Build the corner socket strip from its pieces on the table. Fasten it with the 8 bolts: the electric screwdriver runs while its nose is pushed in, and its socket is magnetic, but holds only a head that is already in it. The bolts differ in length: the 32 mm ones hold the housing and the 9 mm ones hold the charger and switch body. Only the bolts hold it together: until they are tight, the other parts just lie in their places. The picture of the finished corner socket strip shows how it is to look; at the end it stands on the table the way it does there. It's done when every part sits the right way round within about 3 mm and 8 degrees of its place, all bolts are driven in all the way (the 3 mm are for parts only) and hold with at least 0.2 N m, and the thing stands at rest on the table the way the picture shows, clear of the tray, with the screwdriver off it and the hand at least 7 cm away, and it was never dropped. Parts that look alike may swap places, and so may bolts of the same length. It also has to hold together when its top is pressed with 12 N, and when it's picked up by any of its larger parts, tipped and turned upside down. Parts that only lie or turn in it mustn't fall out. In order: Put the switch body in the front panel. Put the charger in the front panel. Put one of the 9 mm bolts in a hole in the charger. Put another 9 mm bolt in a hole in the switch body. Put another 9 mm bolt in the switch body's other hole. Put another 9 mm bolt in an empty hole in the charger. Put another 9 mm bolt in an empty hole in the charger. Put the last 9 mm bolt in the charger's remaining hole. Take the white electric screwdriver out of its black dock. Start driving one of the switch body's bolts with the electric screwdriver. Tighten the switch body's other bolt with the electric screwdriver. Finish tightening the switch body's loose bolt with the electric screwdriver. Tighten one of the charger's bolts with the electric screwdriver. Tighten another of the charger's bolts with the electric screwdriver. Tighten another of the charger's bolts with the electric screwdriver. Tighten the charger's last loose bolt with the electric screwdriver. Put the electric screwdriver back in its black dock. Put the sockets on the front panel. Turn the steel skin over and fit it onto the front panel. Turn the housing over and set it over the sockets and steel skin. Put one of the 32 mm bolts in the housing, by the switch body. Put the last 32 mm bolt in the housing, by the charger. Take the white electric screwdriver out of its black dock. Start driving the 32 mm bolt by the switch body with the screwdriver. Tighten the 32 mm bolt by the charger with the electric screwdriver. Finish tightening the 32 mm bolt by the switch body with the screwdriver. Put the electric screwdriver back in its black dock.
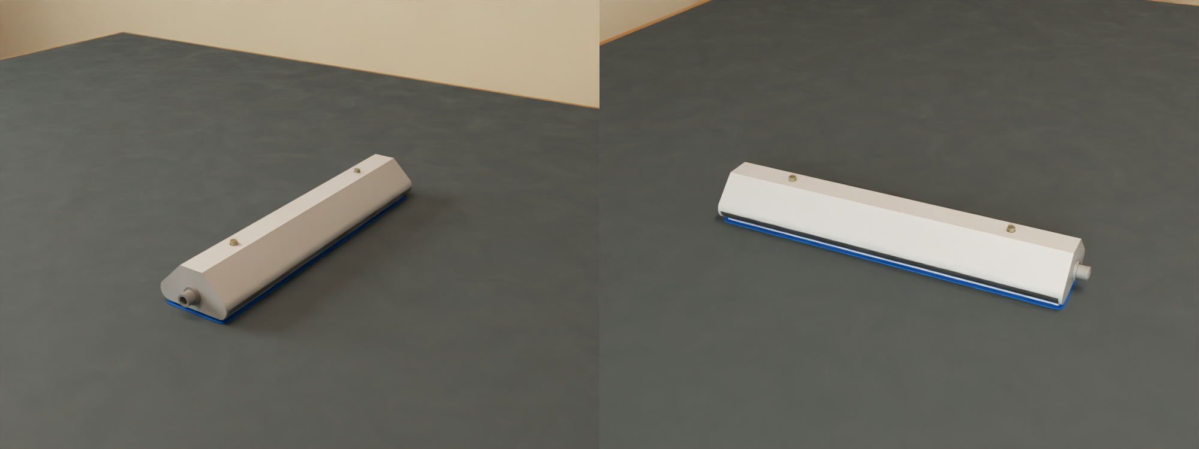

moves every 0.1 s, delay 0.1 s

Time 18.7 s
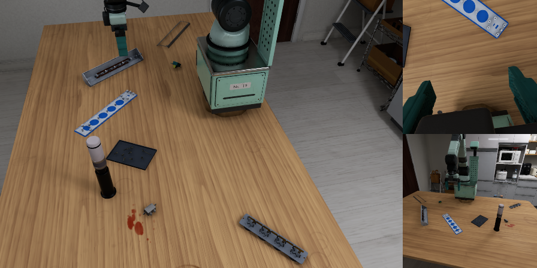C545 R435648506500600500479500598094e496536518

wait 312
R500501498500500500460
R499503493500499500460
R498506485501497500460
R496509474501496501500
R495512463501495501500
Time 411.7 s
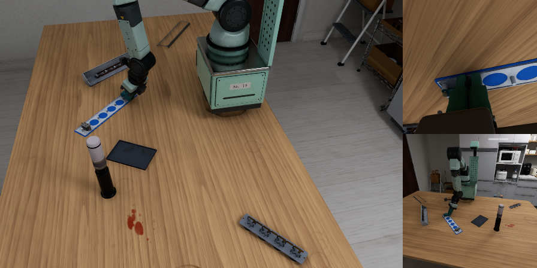C545 R430714519464589527442501419006e449580506

hold
hold
hold
hold
hold
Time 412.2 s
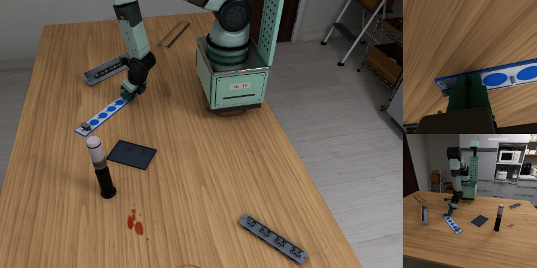C545 R430714519464589527442501419006e449580506

hold
hold
hold
hold
hold
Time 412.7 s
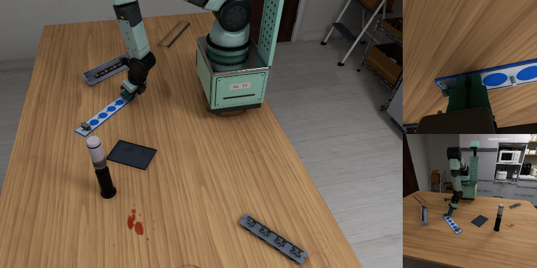C545 R430714519464589527442501419006e449580506

hold
hold
R500501500
hold
R500501500
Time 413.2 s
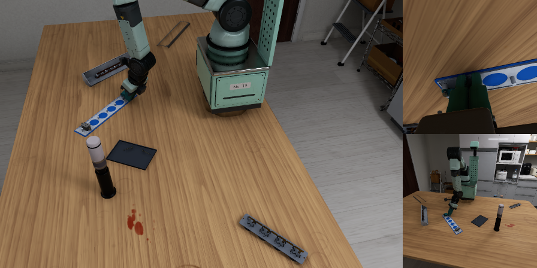C545 R430714519464589527442501419006e448580506

R500500500500500500514
R500500500500500500505
hold
hold
hold
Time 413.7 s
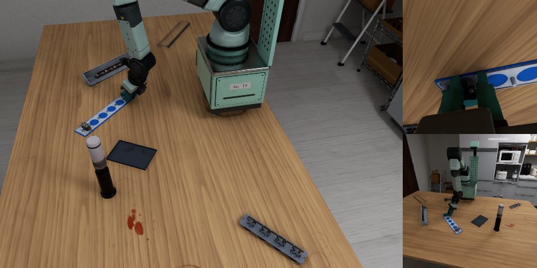C545 R430714519464589527442501419016e448580506

hold
hold
hold
hold
hold
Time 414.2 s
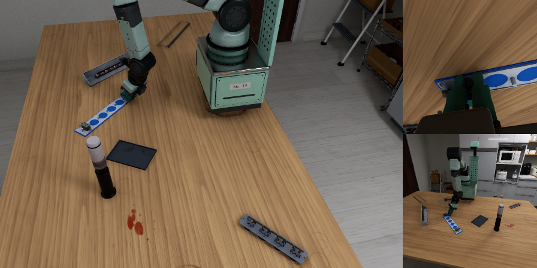C545 R430714519464589527442501419011e448580506

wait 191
R499493500
R498485499500500500540
R491480493501500502540
R482477486502501505540
R474476480502501507540
R469475474503500508531
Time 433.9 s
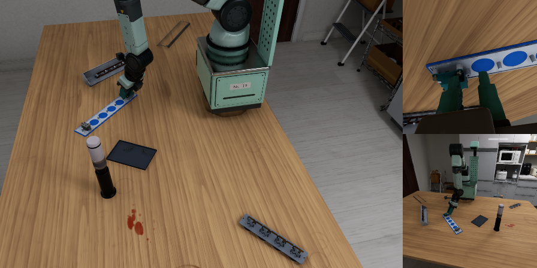C545 R426706516461588528441500419030e453573502

R467475471503500508500
R466476470503501508500
R469476470502502507500
R472475467502502506500
R476475465502502505500
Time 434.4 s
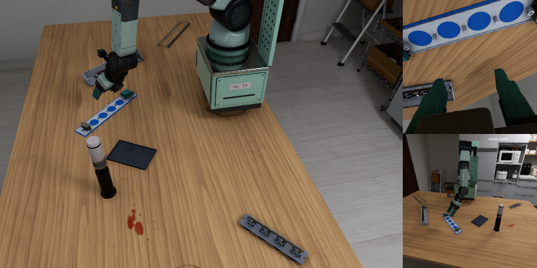C545 R408693501449580533440495420061e463569488

R478475460501502504500
R484475460500503502500
R488474459500504501500
R493474459500504499500
R498476458498503497500
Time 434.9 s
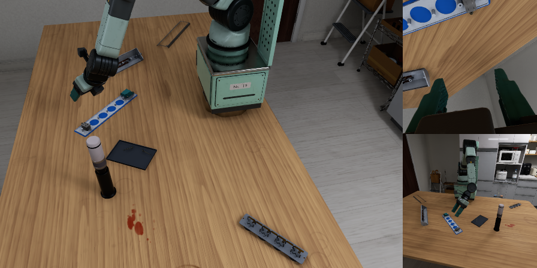C545 R398679481447576537437493423061e467567483

R503478458497502495500
R508478456496502494500
R512480456496501492500
R514480454495500491500
R516484456494500490500
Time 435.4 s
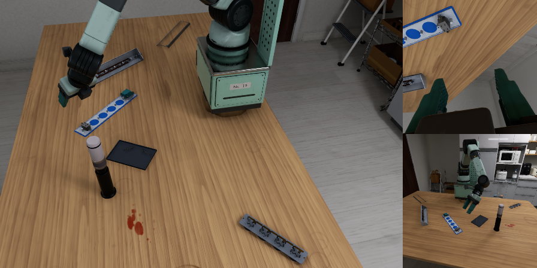C545 R400667457456583535433496426061e469566482

R519486455494499490500
R522486454493498489500
R525486455492497488500
R528487456491495488500
R529490458491494488500
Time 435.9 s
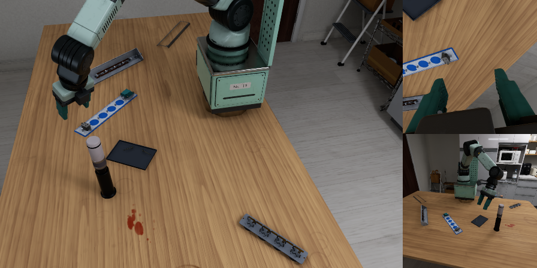C545 R411658432473594523434500425061e468568480

R529491457491494487500
R529492456491494487500
R528492459491495488500
R525493464492495489500
R515500478495497493500
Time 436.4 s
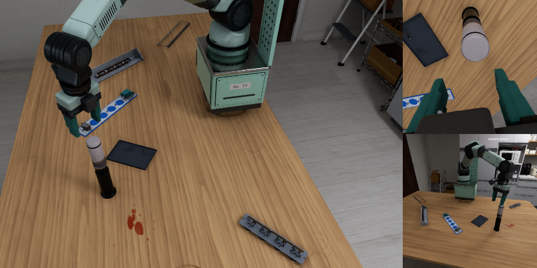C545 R426653409494600505443500418061e467573476

R506509489
R500509498
R499504500
hold
hold
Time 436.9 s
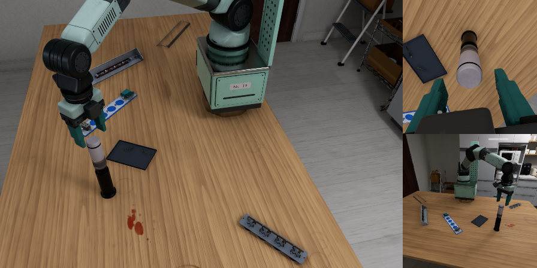C545 R430655403500600500445500416061e466577473

R500500500
hold
hold
hold
hold
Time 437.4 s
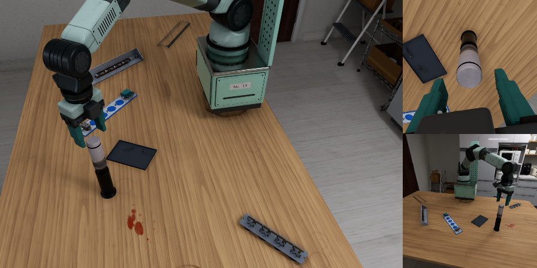C545 R430655403500600500445500416061e466577473

hold
hold
hold
hold
hold
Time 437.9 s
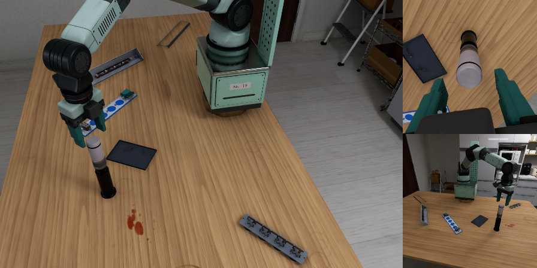C545 R430655403500600500445500416061e466577473

hold
hold
hold
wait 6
R500503500
R500509501
